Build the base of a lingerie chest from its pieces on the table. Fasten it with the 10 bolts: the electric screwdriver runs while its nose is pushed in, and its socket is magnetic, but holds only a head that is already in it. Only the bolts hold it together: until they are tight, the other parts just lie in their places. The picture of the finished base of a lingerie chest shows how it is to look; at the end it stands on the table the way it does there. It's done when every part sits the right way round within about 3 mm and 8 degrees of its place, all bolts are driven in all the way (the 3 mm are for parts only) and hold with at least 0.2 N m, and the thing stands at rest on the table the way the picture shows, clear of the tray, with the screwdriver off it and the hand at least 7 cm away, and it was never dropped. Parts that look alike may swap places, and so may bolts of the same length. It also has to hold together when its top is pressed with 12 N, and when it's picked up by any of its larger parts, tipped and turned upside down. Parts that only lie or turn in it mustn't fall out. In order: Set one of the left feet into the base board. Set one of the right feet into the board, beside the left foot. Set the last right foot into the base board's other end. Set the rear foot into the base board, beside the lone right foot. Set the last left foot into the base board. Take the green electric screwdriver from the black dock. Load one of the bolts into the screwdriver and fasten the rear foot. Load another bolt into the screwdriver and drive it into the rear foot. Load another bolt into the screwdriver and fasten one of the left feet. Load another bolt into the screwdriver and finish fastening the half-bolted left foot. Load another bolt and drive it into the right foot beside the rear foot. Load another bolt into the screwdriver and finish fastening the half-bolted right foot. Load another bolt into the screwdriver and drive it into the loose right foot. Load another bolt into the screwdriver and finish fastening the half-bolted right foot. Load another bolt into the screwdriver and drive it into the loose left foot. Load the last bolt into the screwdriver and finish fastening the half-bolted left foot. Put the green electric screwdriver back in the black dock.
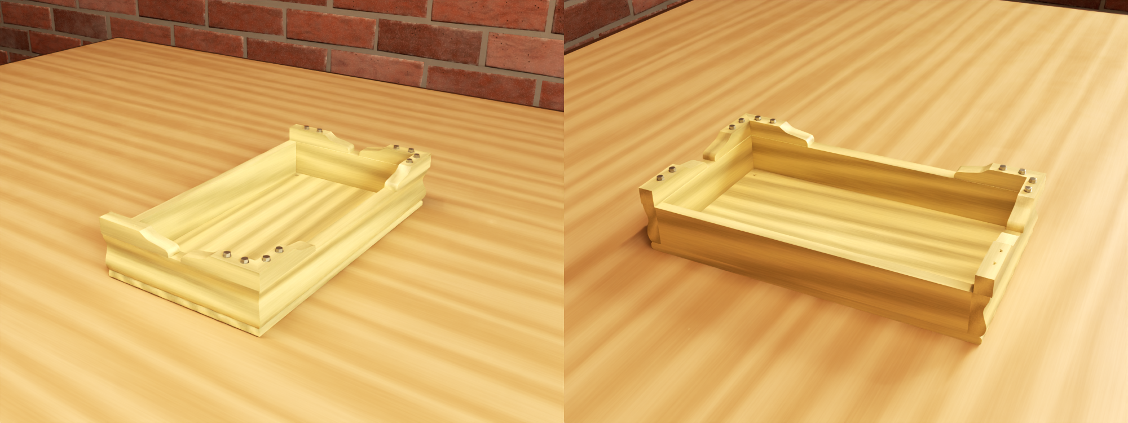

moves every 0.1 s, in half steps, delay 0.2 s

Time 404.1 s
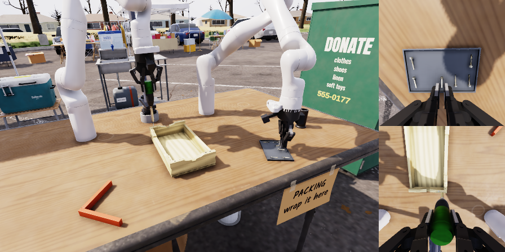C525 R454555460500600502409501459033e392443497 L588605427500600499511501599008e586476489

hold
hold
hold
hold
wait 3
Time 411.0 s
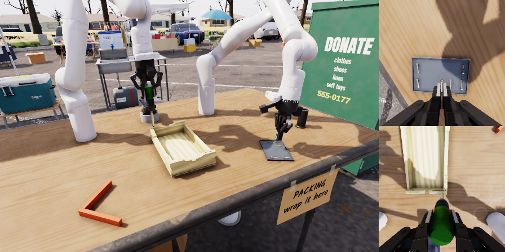C525 R454561460500600502409501459033e395444498 L582597431488599494504507600002e589472498

L456472529492484535500
R498508501 L456474529494484536500
L455472526493484538500
R496508501 L456470529493484538500
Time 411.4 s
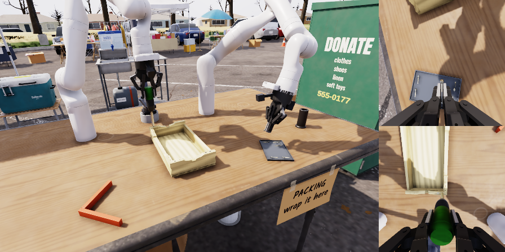C525 R454561460501600502409501459033e395444497 L573591436468593484490513599002e596473513

R496508501 L459470527494486536500
L456472529496486536500
L457472527497486539500
L457470527497488539500
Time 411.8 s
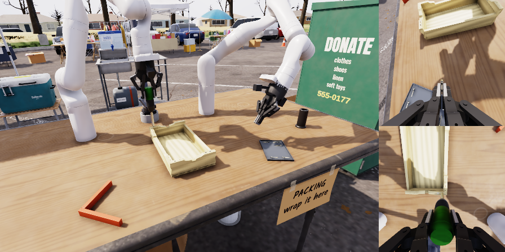C525 R454561460501600502409501459033e396444497 L564585442448581475476514596002e603478528

R496508501 L456470529497490539500
L460472528498490535500
R498508501 L464476523499492531500
R498508501 L472480517499494525500
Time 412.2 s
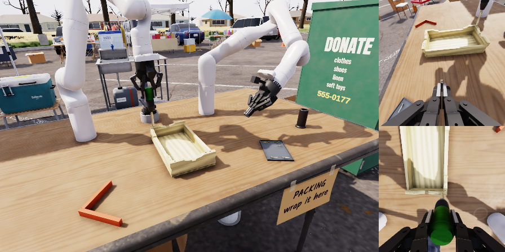C525 R454561460501600502409501459033e396444497 L555579448431564468464508593002e609487540

L480486513499496518500
R496508501 L489492507499498510500
L495496503500500506500
R496508501
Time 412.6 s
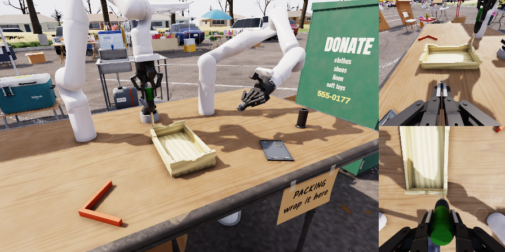C525 R454562460500600502409501459033e396444498 L549574452422551463458502591002e613494548

hold
hold
R495510503
hold
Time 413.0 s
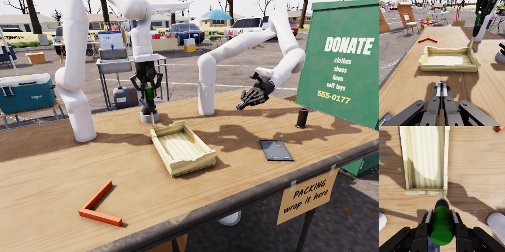C525 R454562460501600502409501459033e396444497 L548574452421549463458501591002e613495549

hold
hold
hold
hold
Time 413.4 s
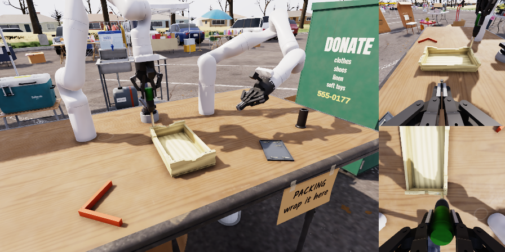C525 R454562460501600502409501459033e396444498 L548574452421549463458501591002e613495549

hold
R496508501
hold
hold
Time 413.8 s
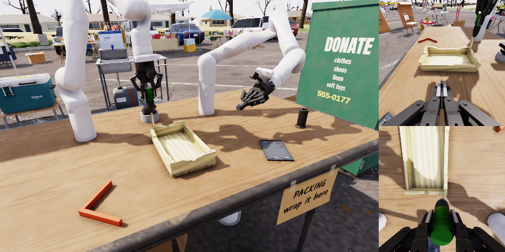C525 R454562460501600502409501459033e396444498 L548574452421549463458501591002e613495549

R496510501
hold
hold
hold
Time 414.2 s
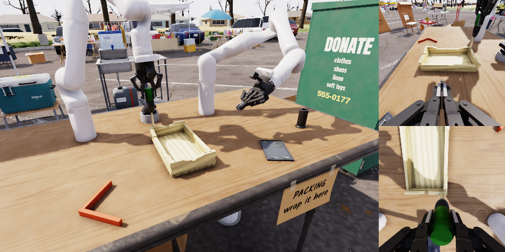C525 R454562460501600502409501459033e396444498 L548574452421549463458501591002e613495549

hold
hold
hold
R498510501
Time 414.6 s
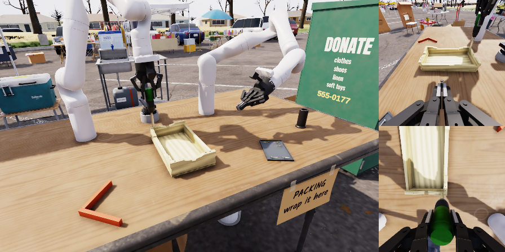C525 R454562460501600502409502459033e396444497 L548574452421549463458501591002e613495549

hold
hold
hold
R495508503
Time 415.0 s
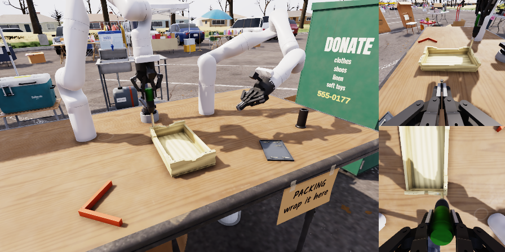C525 R454562460500600502409501459033e397444498 L548574452421549463458501591002e613495549

hold
hold
R496508501
hold
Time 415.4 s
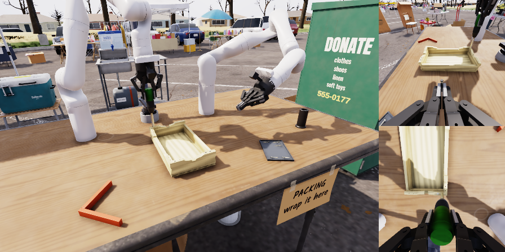C525 R454563460501600502409501459033e396444498 L548574452421549463458501591002e613495549

hold
hold
hold
hold
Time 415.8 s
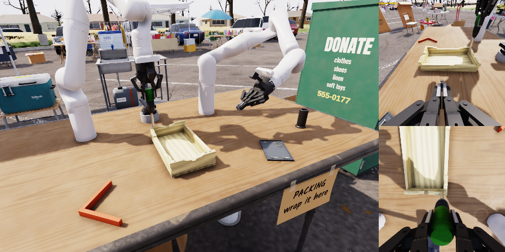C525 R454563460500600502409501458033e397444498 L548574452421549463458501591002e613495549

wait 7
R498504501
R497502497502500501500e505502504
R496498493504500499500
R493500488510500495500
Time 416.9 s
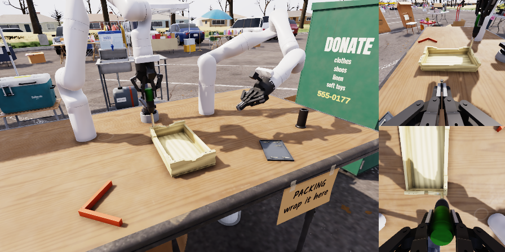C525 R454563460501600502409501459033e396444498 L548574452421549463458501591002e613495549

R491500481514500494500
R486504475519500491500
R484506470524502488500
R484506470524502488500
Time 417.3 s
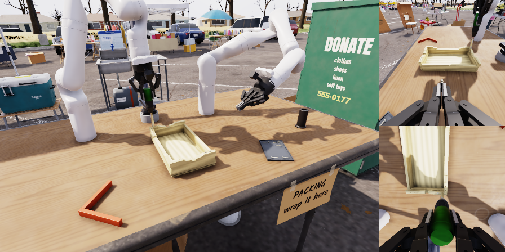C525 R453562457503600509409507459033e396443492 L548574452421549463458501591002e613495549

R483508472524500488500
R485510473522500488500
R485512473522500488500
R486510475520500489500
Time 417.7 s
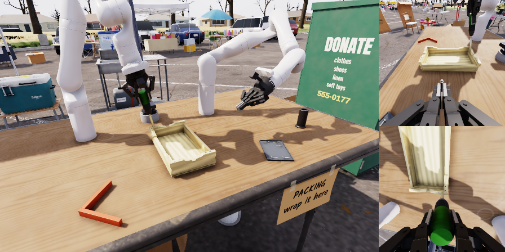C525 R450563451512595527410522462033e401442480 L548574452421549463458501591002e613495549

R486508477517502491500
R490500478514500494500
R492490479509500497500
R503480482504496495500
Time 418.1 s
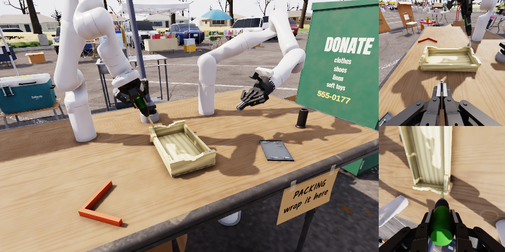C525 R447565446520588542412535467033e411445470 L548574452421549463458501591002e613495549

R517472486498494493500
R541466489492488491500
R560464495489482488500e494496519
R578464498486478485500
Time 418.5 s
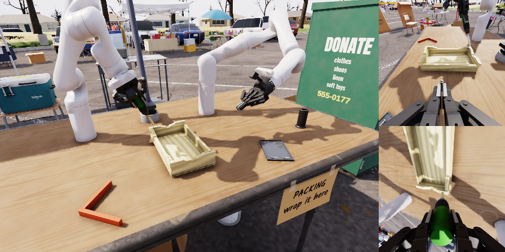C525 R448561442522586546415540466033e412446466 L548574452421549463458501591002e613495549

R590464499482476482500
R598464502481472480500
R598464500481472480500e514506517
R596466499480474482500
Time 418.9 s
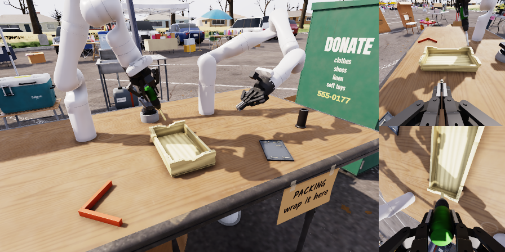C525 R463554441524588540425543450033e412445469 L548574452421549463458501591002e613495549

R598464502482474482500
R598464502480472482500
R598466502480472484500e530516511
R598466502480472484500
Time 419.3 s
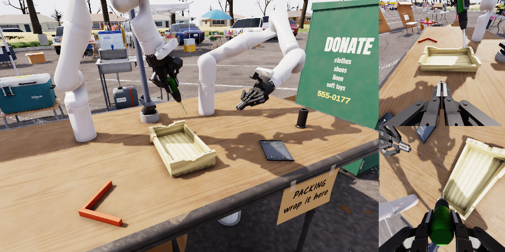C525 R484547442528590533443543430033e415447472 L548574452421549463458501591002e613495548

R598466502480472484500
R594462499480474484500
R592466498479474486500e541526504
R585474500481476488500
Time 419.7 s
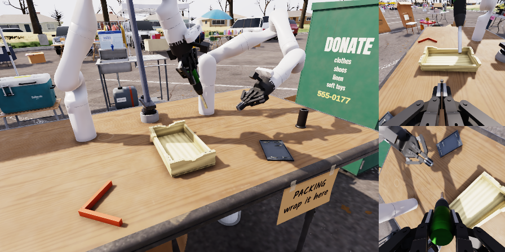C525 R505540442532591526465537414033e423451474 L548574452421549463458501591002e613495548

R575484501484480489500
R556494502490486491500
R537506501493492494500
R522512502
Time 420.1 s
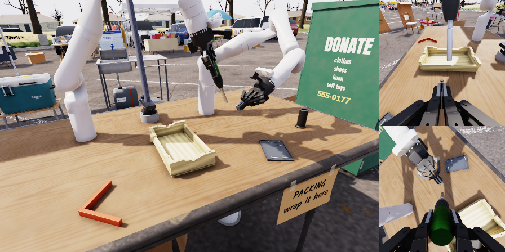C525 R522535443535591519484527405033e432457474 L548574452421549463458501591002e613495548

R512514503
R506508502
R502504501
hold
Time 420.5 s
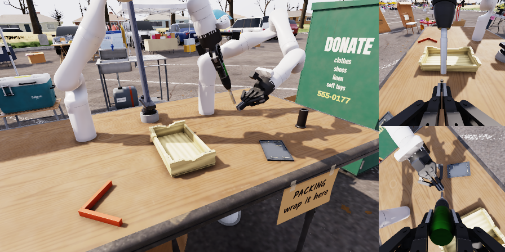C525 R528537443537591518488524404033e435459474 L548574452421549463458501591002e613495549

hold
hold
hold
hold
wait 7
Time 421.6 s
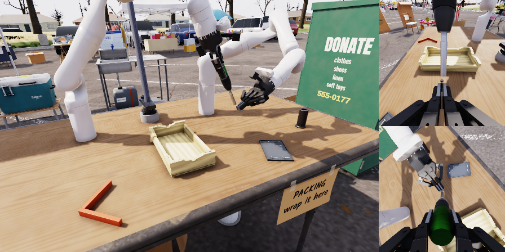C525 R529538444537591518488524404033e435459474 L548574452421549463458501591002e613495549

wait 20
R500500500
R506502500
R511502499
R510502501
R504502501
R501502502
hold
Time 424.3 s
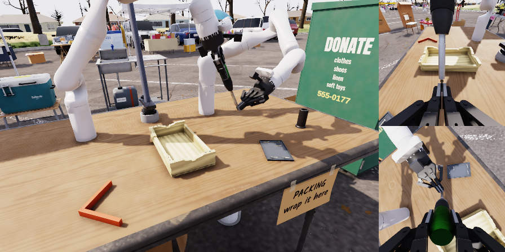C525 R530538443537591518487524404033e436460474 L548574452421549463458501591002e613495549

R502500501
R502502501
R502504501
R502502501500502500500
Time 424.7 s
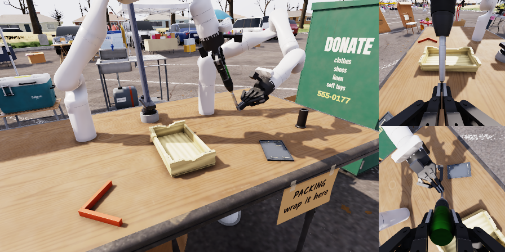C525 R530539444537591518488524404033e436461474 L548574452421549463458501591002e613495549

R500502500508518502500
R500502500515536506500e507508511 L498498501
R500502500521546508500e513512519
R502500501522550511500
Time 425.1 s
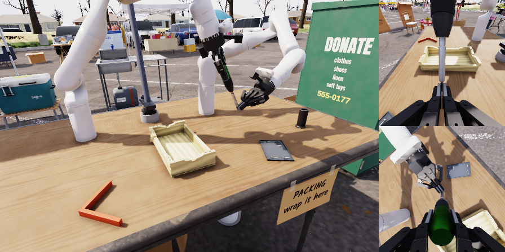C525 R531539444537591518483526405033e437461474 L548574452421549463458501591002e613495549

R500500500522552509500
R500500500522552509500
R500500500522552509500
R501498498522552511500e509510511
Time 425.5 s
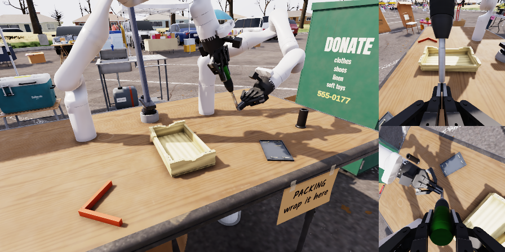C525 R531539444537591519449538423033e439463476 L548574452421549463458501591002e613495549

R501500498522552511500
R500498500517540507500e509510517
hold
R500500500500504500500
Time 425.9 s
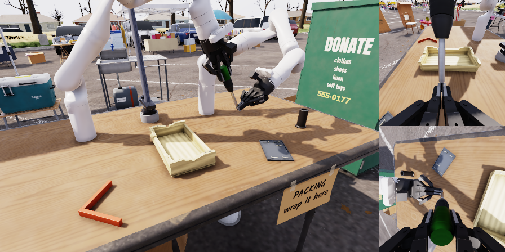C525 R531539444538590520422543455033e440464478 L548574452421549463458501591002e613495549

R500500500
hold
hold
hold
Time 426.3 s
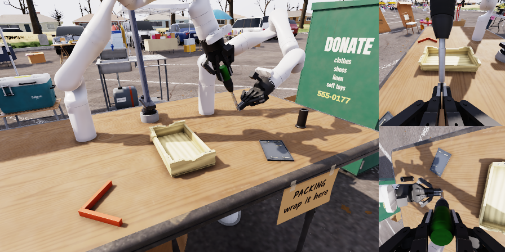C525 R531539444538590519418543463033e441465480 L548574452421549463458501591002e613495549

hold
hold
hold
hold
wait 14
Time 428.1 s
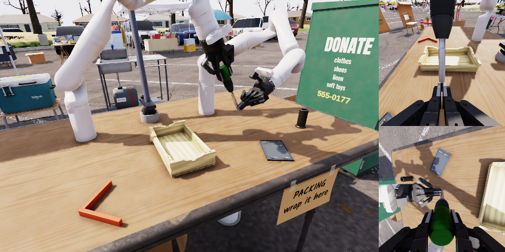C525 R531539444538590519418543463033e441465480 L548574452421549463458501591002e613495549

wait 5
L500500500500500500503
hold
hold
R496498499 L504496501
R490498493 L510494503502498501500
R476500482499502504500 L518494503506496500500
R467500471498500506500 L522498502515492500500
R454502457498500508500 L523504499525486499500
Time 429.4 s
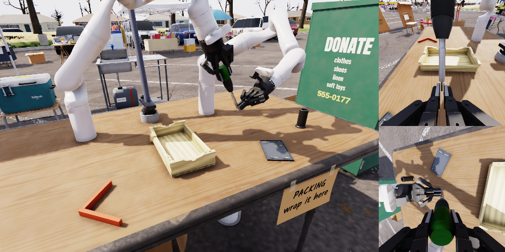C525 R530540443539590519418543463033e440464480 L549573452421549463458500591009e613494549

R444508442494500513500 L524508495534480498500
R439512430493500517500e510508474 L524514490542476498500
R439514426492500519500 L522518488546470499500
R434516420492500519500 L523520486547466497500
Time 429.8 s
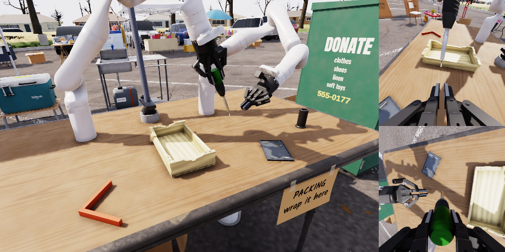C525 R521541434533593517415537462033e439463477 L554574452425555464449485585008e609487546

R433516422492500519500 L525520486545466495500
R434514420492500521500e518518466 L525520486545464495500
R433516422492500521500 L525520486543462496500
R435514423492500521500 L523518486541462495500
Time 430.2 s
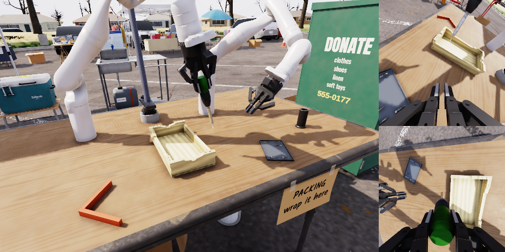C525 R507544418520597511411523460033e441465470 L558577449433568469432460561008e601475534

R438516427492500519500 L521518485540460493500
R449518441494500515500 L521518485538460492500
R462520453495500511500e515518484 L523518486536460492500
R476522470496500507500 L524518488534458491500
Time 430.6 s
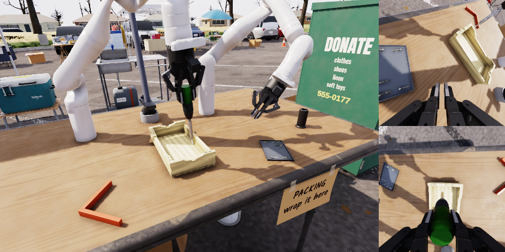C525 R494548401506600506409507459033e445469462 L563581446443578474418448525008e592467522

R486522483496500505500 L520516487532458491500
R495516494 L522516488530458490500
R498514499 L520516487530458490500e441480439
R499510502 L522518488528456490500e428480427
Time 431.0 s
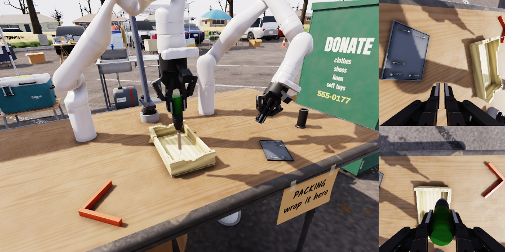C525 R488552394500600503409501459033e447471460 L567585444453586479414450490008e584462512

R500504500 L521518485527454487500e417484419
L525520486527450487500e416490419
L523518486525450486500e416498419
L525518486523448484500e414504423
